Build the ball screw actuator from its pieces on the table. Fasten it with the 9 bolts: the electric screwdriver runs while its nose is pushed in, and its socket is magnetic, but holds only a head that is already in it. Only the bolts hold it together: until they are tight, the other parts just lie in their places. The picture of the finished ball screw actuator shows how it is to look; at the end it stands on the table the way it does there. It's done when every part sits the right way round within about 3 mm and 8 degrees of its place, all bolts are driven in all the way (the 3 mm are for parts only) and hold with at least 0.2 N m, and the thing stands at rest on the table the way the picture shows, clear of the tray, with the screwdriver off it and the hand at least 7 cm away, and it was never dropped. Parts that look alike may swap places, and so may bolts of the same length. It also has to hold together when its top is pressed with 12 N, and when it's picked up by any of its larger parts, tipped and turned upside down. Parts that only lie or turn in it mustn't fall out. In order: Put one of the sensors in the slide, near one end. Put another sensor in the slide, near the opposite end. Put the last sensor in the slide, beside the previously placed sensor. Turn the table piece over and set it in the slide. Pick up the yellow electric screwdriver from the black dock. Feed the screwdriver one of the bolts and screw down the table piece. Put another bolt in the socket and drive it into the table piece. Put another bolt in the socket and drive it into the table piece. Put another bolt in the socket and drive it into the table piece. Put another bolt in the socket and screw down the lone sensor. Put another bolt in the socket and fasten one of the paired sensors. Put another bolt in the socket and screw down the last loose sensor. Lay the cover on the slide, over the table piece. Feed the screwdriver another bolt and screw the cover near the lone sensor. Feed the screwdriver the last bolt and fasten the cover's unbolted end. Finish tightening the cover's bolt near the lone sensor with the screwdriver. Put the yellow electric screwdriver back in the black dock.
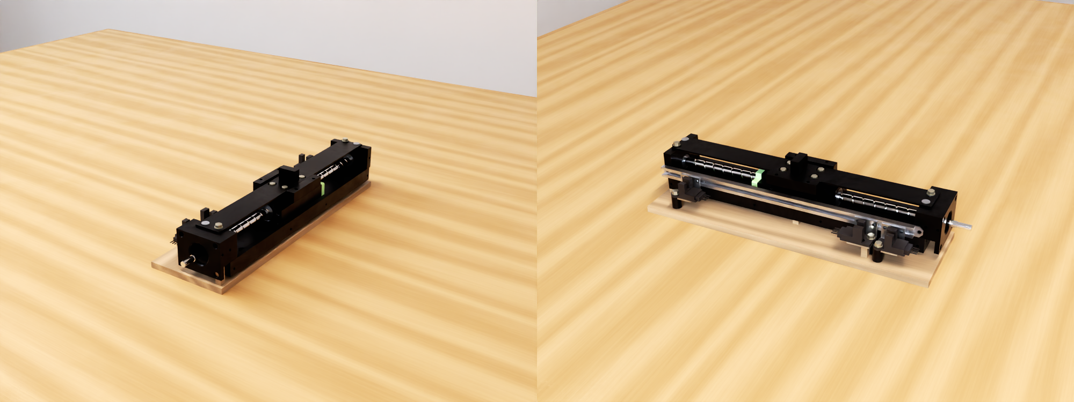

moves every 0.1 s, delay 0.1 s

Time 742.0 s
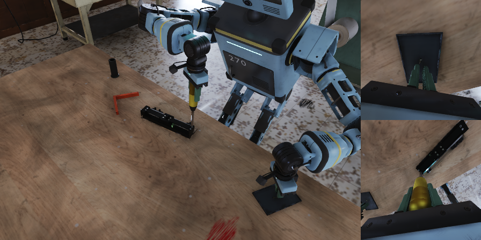C543 R512662462500600500456500590035e467608525 L588711384514599502488500599010e653657410

hold
L500500500
R500499500
hold
R499500501
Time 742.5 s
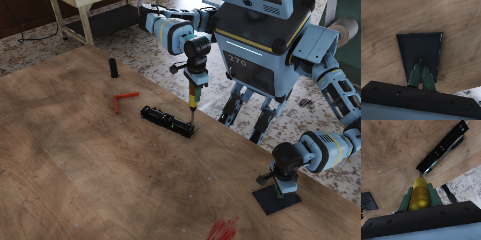C543 R512662462500600500456500590035e468608525 L588711384514599502488500599010e653657410

R500500501
R501499501
R501499502
hold
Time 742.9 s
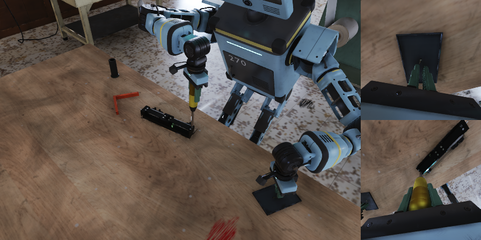C543 R512663462500600500456500590035e467609525 L588711384514599502488500599010e653657410

R499499501
hold
R500498499
R500498498
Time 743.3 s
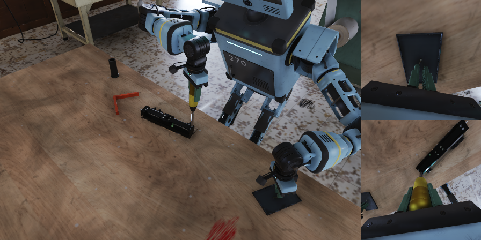C543 R512663463500600500456500590035e467609525 L588711384514599502488500599010e653657410

R500498500
R500499501
hold
R501500500
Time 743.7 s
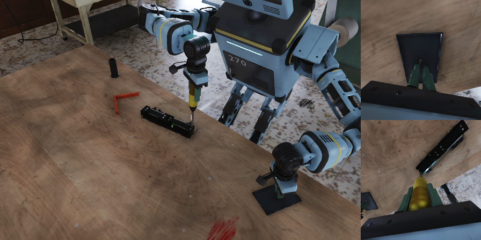C543 R512663463500600500456500590035e467609525 L588711384514599502488500599010e653657410

hold
R501500500
R500501500
hold
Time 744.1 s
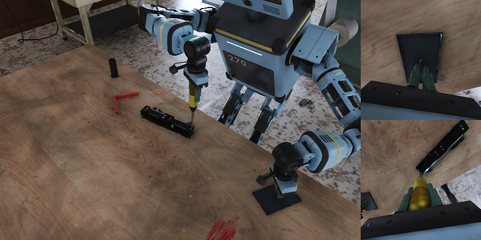C543 R512663463500600500456500590035e467609525 L588711384514599502488500599010e653657410

R499501499
hold
R501500500
hold
